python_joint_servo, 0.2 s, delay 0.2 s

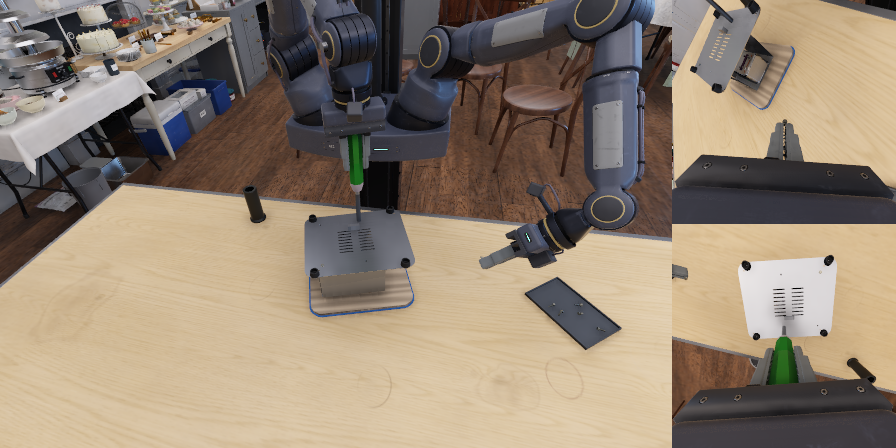R joints -47 43 -13 93 -8 57 21, 415 50 284, 0 0 -100, 36 -93 0, 27. L joints 42 56 8 77 15 63 -9, 471 330 104, 2 -71 -71, -59 56 -58, 2. Torso joints 594. Camera 1000 199 657, -71 -25 -66, -26 96 -8
right.servo_j([-0.824, 0.751, -0.231, 1.617, -0.142, 1.002, 0.360])
right.gripper.move(0.027)
left.servo_j([0.737, 0.969, 0.143, 1.344, 0.263, 1.097, -0.156])
left.gripper.move(0.002)
torso.move(0.594)

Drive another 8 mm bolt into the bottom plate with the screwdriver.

right.servo_j([-0.826, 0.755, -0.234, 1.621, -0.146, 0.993, 0.364])
right.gripper.move(0.000)
left.servo_j([0.673, 0.989, 0.072, 1.345, 0.440, 1.201, 0.331])
left.gripper.move(0.000)
